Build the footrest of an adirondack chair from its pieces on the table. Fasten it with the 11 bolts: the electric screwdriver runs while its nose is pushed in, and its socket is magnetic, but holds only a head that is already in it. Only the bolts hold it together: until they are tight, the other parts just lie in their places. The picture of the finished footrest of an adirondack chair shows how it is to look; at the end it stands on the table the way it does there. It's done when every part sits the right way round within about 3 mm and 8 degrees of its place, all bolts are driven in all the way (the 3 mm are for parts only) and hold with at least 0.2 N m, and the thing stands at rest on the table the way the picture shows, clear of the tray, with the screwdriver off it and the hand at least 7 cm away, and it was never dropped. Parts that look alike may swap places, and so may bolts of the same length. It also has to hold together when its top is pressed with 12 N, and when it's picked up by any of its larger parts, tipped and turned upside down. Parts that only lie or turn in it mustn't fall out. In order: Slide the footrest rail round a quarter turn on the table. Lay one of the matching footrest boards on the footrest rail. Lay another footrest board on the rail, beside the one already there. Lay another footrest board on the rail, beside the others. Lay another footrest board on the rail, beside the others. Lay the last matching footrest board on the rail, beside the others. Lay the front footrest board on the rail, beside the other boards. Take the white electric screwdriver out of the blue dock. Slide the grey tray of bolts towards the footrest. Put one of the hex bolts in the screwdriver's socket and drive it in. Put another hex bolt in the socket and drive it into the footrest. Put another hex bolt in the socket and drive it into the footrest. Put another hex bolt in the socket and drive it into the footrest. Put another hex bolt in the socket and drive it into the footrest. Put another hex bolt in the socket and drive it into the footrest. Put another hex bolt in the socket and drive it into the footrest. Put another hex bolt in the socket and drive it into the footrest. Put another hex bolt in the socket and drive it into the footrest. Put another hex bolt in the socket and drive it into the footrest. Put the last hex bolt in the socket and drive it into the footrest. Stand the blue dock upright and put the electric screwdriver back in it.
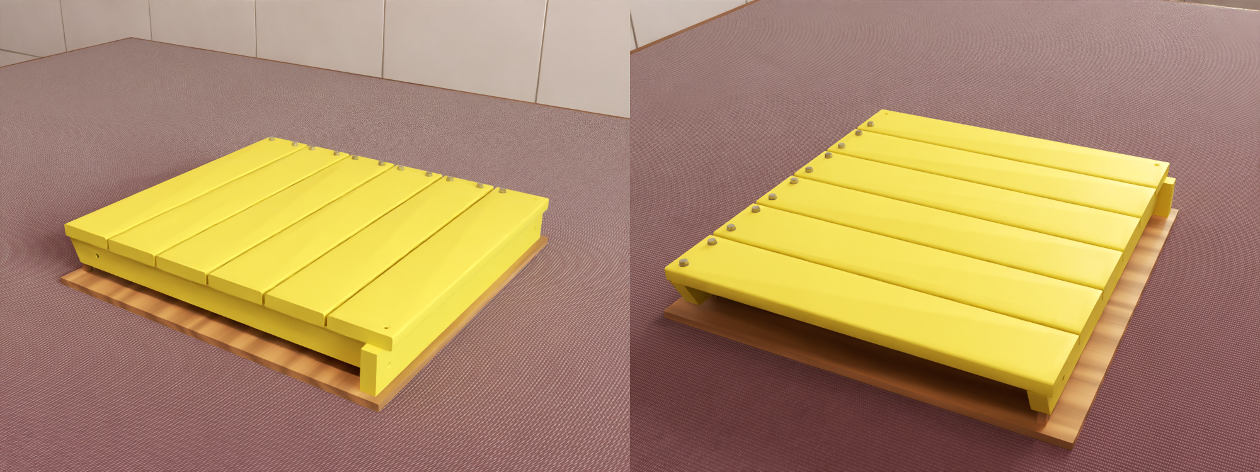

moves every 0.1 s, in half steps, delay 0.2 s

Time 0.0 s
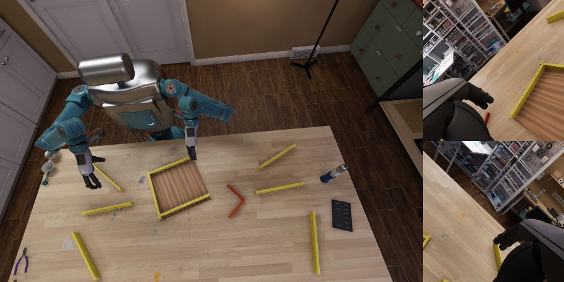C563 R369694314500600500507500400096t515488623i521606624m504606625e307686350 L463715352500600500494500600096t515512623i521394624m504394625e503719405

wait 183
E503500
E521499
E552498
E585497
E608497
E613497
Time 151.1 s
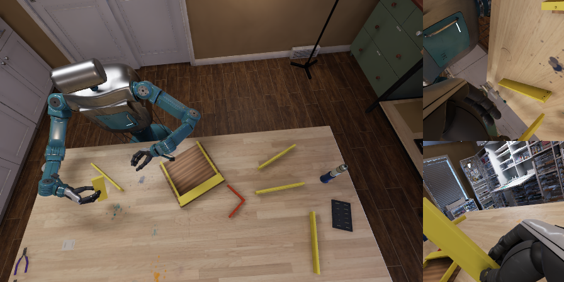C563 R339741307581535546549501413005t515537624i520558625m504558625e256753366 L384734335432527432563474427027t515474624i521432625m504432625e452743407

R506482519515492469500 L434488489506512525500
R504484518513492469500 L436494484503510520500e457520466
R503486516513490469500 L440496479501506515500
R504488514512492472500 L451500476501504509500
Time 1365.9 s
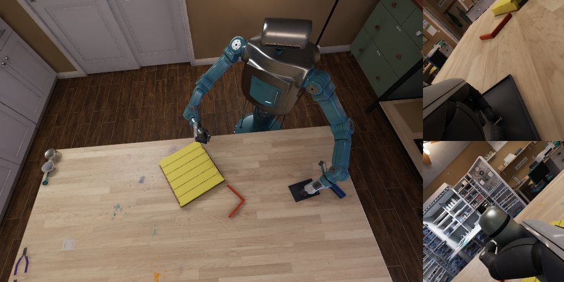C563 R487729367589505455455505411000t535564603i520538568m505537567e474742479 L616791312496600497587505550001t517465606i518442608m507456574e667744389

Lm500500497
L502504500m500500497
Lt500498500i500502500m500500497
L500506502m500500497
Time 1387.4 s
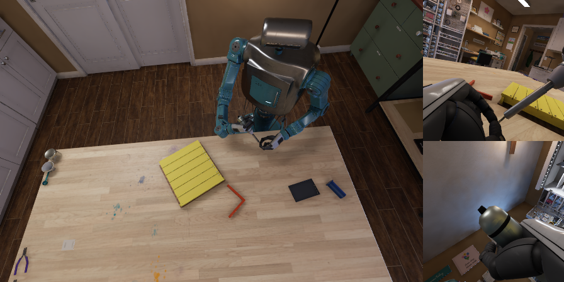C563 R544723398580463548530455416000t535564603i520538568m505537567e506757465 L554764377413546516525514596000t518459606i519447608m507455565e656764439

Rm500510490
hold
Rm501510490
L500500500t500499499i500502499
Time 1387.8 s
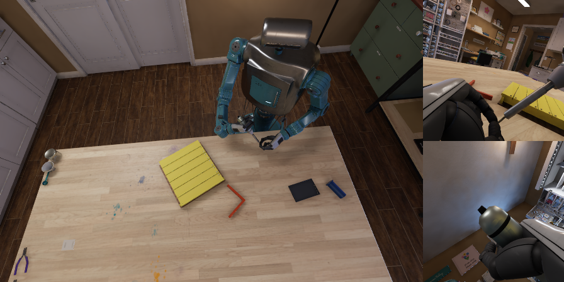C563 R544723398580463548530456416000t535564603i520538568m505537567e506757465 L554764377413546516525514596000t517459606i519447608m507455565e656763439

Lt500499500i500501500
Lt500501500i500499500
Lt500502500i500498500
Lt500503500i500497500
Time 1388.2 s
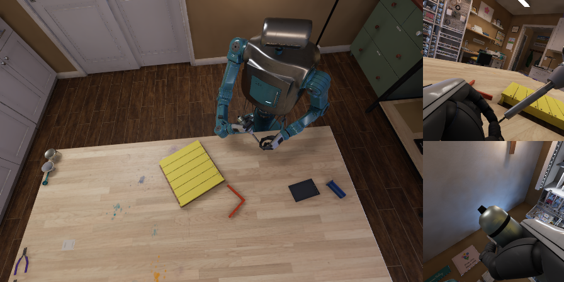C563 R544723398580464548530455416000t535564603i520538568m506537567e506757465 L554764377413546516525514596000t517460606i519446608m507455565e656764439

Lt500503500i499497500
Lt500504500i499496500m500501503
Lt500504500m500501505
Lm500499504
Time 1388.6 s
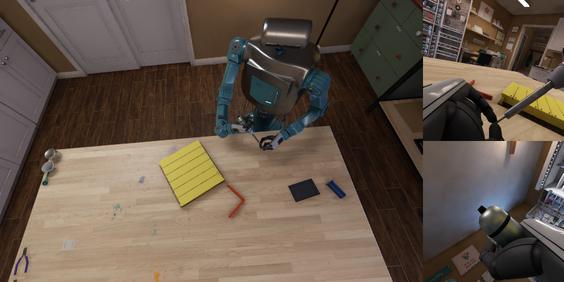C563 R544723397580464548530455416000t535564603i520538568m506537567e506757465 L554764377413546516525514596000t517464606i518442608m507456567e656764439

Li500499500m500499504
R500496502 Lm500500502
R496494503 L502502500m499500502
R493490504m500510491 L504506497m499500502
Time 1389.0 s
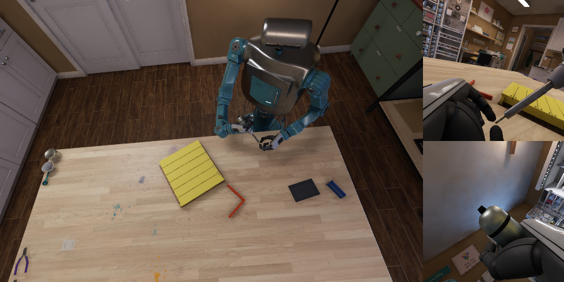C563 R544723398580464548530455416000t535564603i520538568m506537567e506757465 L554764377413546516525514596003t517466606i518440608m507455571e656763439

R489482504 L507510496m500500502
R483478506500502502500 L509512496
R472478504503504504500 L509512496m500501501
R461480500505510505500 L505512495m500501501
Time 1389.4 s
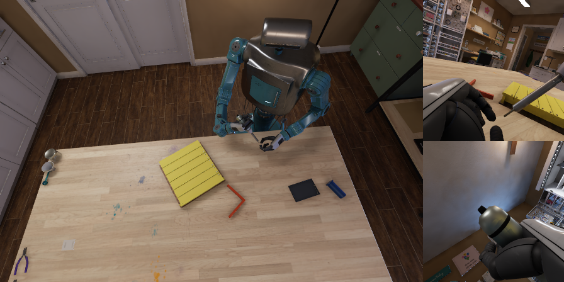C563 R542720398580464547530456415000t535564603i520538568m506538567e504757466 L556766376413546516525514596003t517466606i518440608m506456573e658763438

R452486494508516507500 L497510495
R444492487512520510500 L482504493500502498500
R437498481515524513500m500509490e451490529 L463500491499506496500
R432502475517528513500 L444498487499508494500
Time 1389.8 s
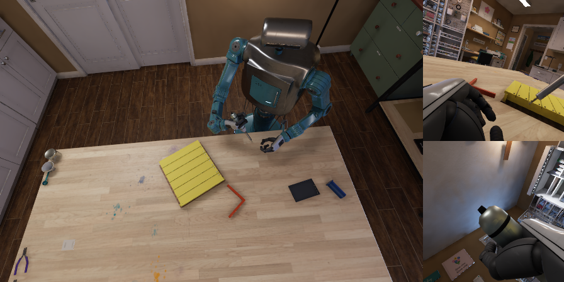C563 R532717397586465537523463410000t535564603i520538568m506538567e498756470 L555768375413546517526514596003t517466606i518440608m506457574e658763436

R431504474517530515500 L423496483500510492500
R432504475517530515500 L408496478500512490500
R432504475517530515500 L399498476500514490500
R431506474517530515500 L395498477500514490500e414506412
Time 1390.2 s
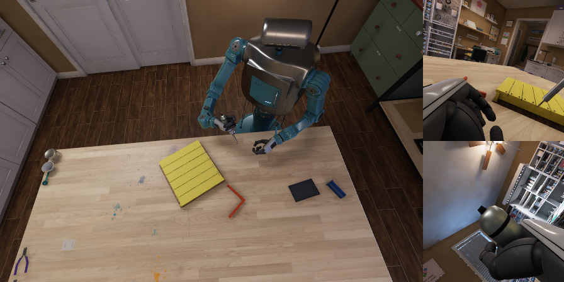C563 R518718391595471514507476403000t535564603i520538568m505537567e488753476 L540768372417551523534513593003t517466606i518440608m506457574e643769426

R433506473519530514500 L393496477500514490500
R435504473519530514500 L391496478498514490500e418482403
R435502475517530515500 L388496481498516490500
R434502475518530517500m500509489 L391496478500514490500e416462409
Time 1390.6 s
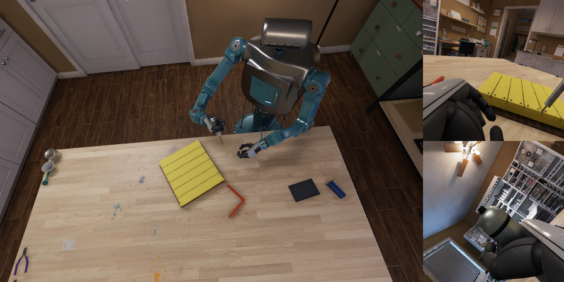C563 R504720384597480489487489401000t535564603i520538568m505537567e480749480 L517767368424556532544510589003t517466606i518440608m506457574e625769408

R435502473518530517500e459464519 L392494480500514490500e416450413
R439504472517530515500 L395494479498514490500e420436412
R446510477517526513500 L397496479500514490500e417426423
R456516483515522511500 L405498477500512490500
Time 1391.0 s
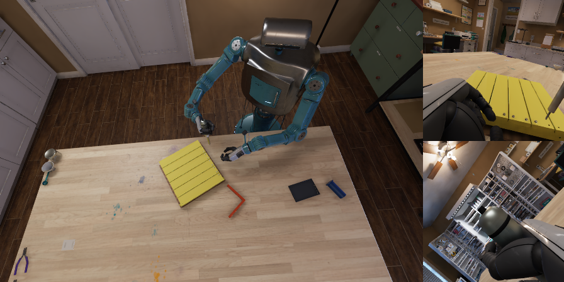C563 R489722376593494465465501406000t535564603i520538568m505537567e473742484 L492767363434563540556506583003t517466606i518440608m506457574e607759389

R465524487510516508500 L418498478500510492500
R476532493508512507500 L436498485499508496500
R489534496 L457498491500506498500
R498528498 L476500495500502498500
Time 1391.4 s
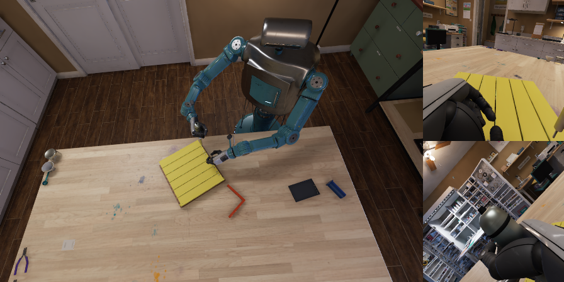C563 R482727374590501456456505411000t535564603i520538568m505537567e471740485 L477766360440566544562503579003t517466606i518440608m506457574e590746382

R500518500 L489500498
R500510500
hold
R502500500503500504500
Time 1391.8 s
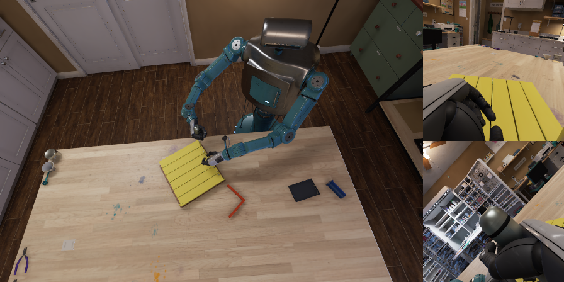C563 R481731374589501455455505411000t535564603i520538568m505537567e472742485 L474766359441567545562503578003t517466606i518440608m506457574e586743382

R500500500
Rm500509490
hold
hold
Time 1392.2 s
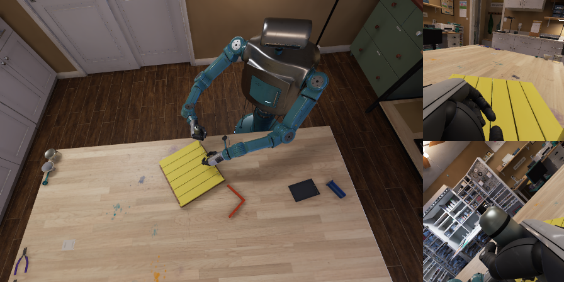C563 R482732374589503455455506411000t535564603i520538568m505537567e472741485 L474766359441567545562503578003t517466606i518440608m506457574e586743382

hold
hold
hold
hold
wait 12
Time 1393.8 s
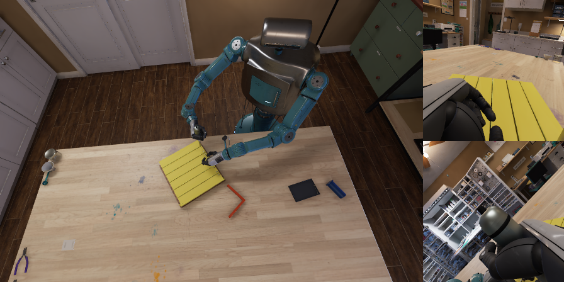C563 R482732374589503455455506411000t535564603i520538568m505537567e472741485 L474766359441567545562503578003t517466606i518440608m506457574e586743382

hold
hold
hold
hold
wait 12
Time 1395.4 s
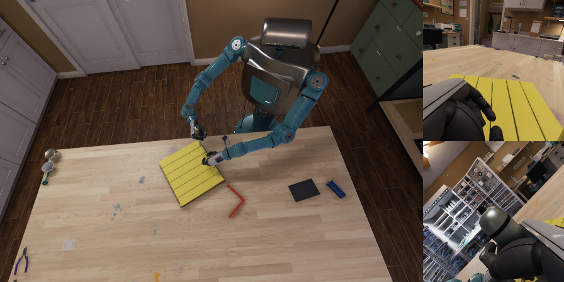C563 R482732374589503455455506411000t535564603i520538568m505537567e472741485 L474766359441567545562503578003t517466606i518440608m506457574e586743382

hold
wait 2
Rm501510490
hold
hold
